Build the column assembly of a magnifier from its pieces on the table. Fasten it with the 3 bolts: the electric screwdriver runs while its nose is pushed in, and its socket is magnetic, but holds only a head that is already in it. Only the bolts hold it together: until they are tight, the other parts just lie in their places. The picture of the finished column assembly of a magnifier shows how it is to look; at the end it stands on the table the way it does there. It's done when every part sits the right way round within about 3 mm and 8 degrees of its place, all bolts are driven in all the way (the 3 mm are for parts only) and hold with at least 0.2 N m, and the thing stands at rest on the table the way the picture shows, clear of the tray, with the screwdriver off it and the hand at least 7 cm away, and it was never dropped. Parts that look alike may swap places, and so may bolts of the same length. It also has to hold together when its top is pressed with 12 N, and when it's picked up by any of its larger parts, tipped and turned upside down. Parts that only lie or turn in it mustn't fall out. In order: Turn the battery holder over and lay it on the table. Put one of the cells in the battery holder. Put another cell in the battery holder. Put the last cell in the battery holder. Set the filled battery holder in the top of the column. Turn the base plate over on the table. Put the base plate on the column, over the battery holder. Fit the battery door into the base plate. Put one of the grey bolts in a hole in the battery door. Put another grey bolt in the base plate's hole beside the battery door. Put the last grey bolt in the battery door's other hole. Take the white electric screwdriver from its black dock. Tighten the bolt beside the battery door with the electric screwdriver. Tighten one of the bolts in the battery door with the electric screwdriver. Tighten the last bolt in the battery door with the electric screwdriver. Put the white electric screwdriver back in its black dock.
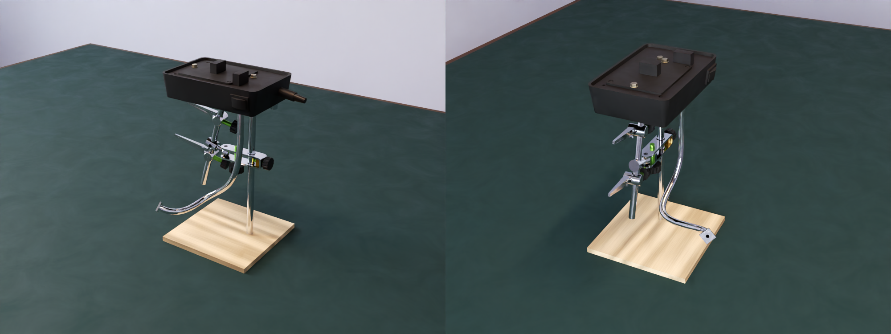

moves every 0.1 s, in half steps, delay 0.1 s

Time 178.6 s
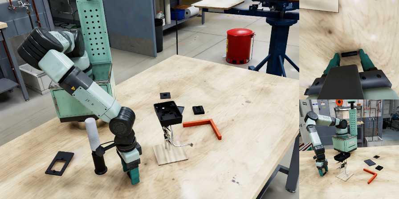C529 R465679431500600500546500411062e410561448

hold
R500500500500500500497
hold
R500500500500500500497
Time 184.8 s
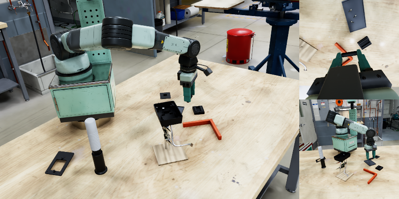C529 R529656522501600504531495595049e469567476

R543560559500456498500
R537556551500462498500
R527546536500474500500
R516536520500484500500
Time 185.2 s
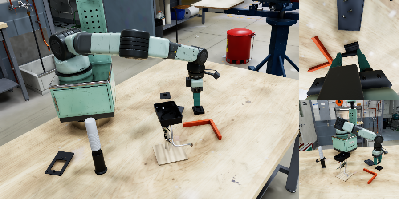C529 R538668534500600505501495600049e479579486

R506526508500492498500
R502518502
R500512500
hold
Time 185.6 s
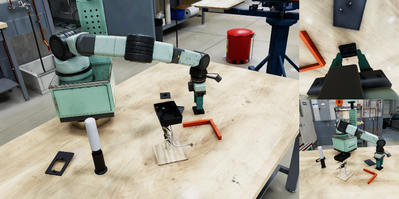C529 R539674536500600505495495600049e480582488

hold
hold
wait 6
R500502500
R500506500
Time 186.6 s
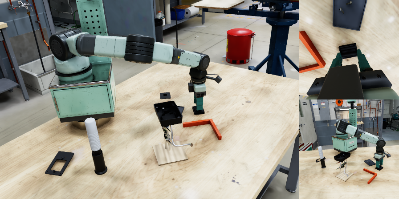C529 R539674535500600505496495600049e480582487

R498508498
R498506498
R500506498e498512496
R502508498
